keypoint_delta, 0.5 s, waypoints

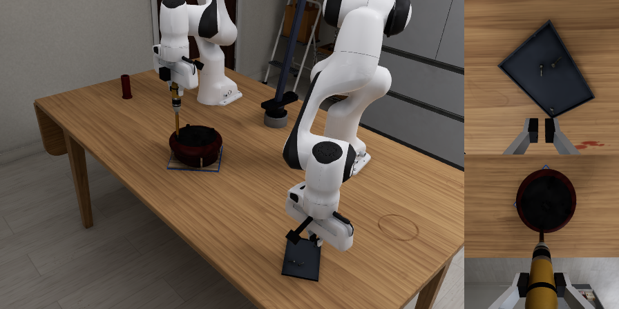R -170 575 1316, -2 100 -2, 66 0 -75, 30. L 244 790 847, 4 100 3, -64 0 77, 8. Camera 859, 1 53 85, 100 -3 0

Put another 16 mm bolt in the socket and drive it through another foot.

R500506500519500478481500522 L500500500497500503503500497
